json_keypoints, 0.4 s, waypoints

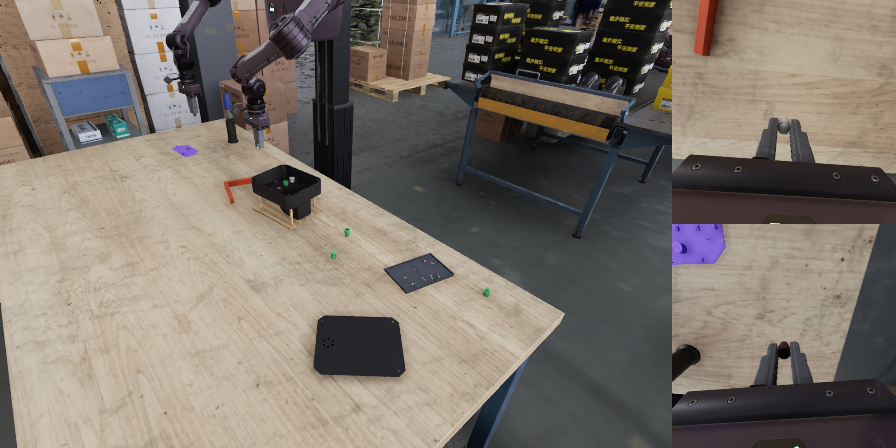R 376 -396 866, 0 0 -100, 18 -98 0, 14. L 314 83 842, 0 0 -100, 0 -100 0, 15. Base. Camera 955 1331 1394, -53 -64 -55, -78 63 1
{"right": {"points": [376.3, -396.6, 986.4, 373.3, -379.5, 866.4, 379.6, -413.3, 866.4]}, "left": {"points": [313.1, 82.7, 962.3, 313.7, 65.8, 842.3, 313.6, 100.3, 842.4]}, "base": [0.0, 0.0, 0.000]}

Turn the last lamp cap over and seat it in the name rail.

{"right": {"points": [377.2, -396.1, 1093.9, 375.3, -385.8, 973.9, 379.1, -405.9, 973.9]}, "left": {"points": [314.8, 81.2, 1043.3, 315.1, 72.0, 923.3, 315.0, 92.0, 923.4]}, "base": [-0.1, 0.3, 0.000]}
